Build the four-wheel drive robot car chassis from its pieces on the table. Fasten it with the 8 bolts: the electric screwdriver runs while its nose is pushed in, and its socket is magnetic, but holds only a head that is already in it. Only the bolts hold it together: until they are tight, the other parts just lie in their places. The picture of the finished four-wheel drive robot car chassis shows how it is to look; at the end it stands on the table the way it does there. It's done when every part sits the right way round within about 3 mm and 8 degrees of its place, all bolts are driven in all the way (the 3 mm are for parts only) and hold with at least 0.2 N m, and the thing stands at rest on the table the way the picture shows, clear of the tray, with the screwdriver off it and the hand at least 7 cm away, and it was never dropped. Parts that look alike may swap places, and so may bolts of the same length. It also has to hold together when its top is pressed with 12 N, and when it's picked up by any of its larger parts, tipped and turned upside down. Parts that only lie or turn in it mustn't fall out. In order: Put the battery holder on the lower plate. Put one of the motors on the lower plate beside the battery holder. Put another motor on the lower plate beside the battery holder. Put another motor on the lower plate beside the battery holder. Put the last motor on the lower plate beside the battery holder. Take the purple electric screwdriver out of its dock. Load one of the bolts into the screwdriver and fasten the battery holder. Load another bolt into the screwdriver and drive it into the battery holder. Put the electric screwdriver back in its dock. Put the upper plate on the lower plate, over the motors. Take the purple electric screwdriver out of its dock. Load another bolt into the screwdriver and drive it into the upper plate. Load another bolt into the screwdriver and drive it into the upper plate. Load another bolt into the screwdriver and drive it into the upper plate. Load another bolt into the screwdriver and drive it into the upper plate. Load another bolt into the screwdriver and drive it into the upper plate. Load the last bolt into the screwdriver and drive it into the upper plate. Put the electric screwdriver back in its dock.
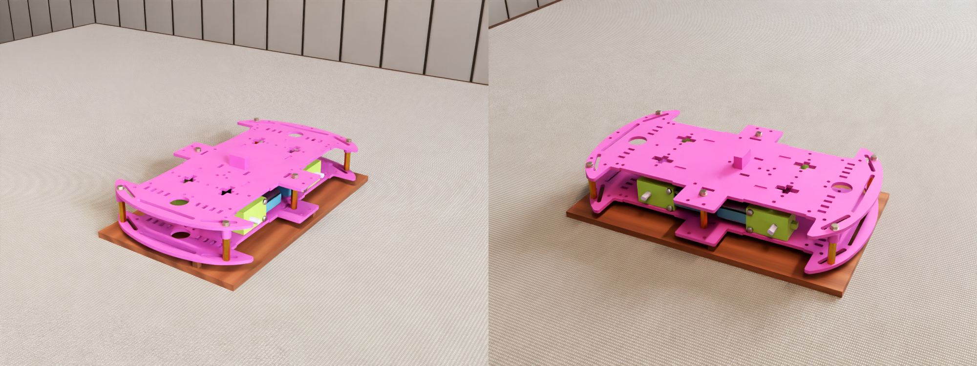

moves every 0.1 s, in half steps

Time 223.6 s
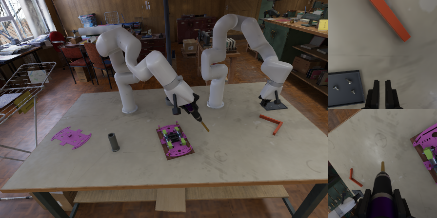C533 R522610413551586507419545538031e429548496 L657665496488598514401488495008e592539530

L591508550511468485500
L583512549511470487500
L567516542507474490500
L540528527505484492500
L513532511502494496500
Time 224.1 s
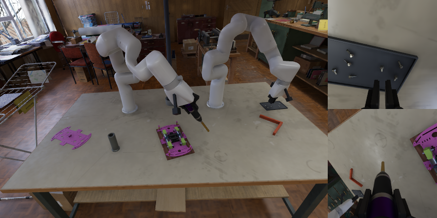C533 R522610413551586507419545538031e429548496 L676669507493598520405499470008e600542511

L498524500
hold
hold
hold
hold
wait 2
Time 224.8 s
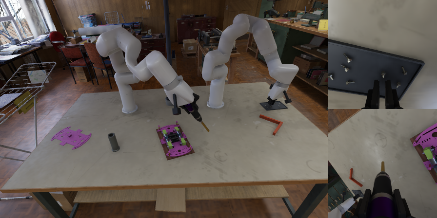C533 R522610413551586507419545538031e429548495 L676672507494598520405500470008e601543509

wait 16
L500504500
L496512502500496500500
L494514504500494500500
L494512502
L498506500
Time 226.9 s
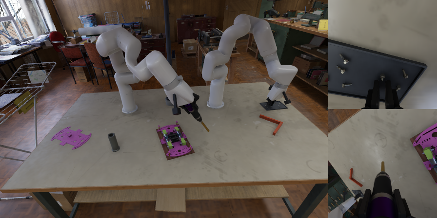C533 R522610413551586507419545538031e429548496 L675674508493598519406500467008e602544507

L498506500
L500504502
L500504500
hold
hold
L502504500500500500495
